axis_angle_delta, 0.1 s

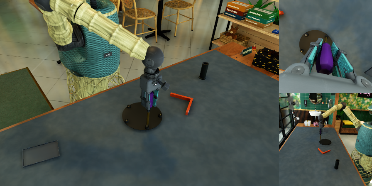R 804 -126 172, -2 1 -100, 5 -100 -1, 28. Camera 1401 -633 830, -63 48 -61, 58 81 3

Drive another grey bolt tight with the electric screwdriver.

position: -0.1 -0.2 -0.4; rotation: 0.06 -1.00 -0.02 0.4; gripper: 0.0
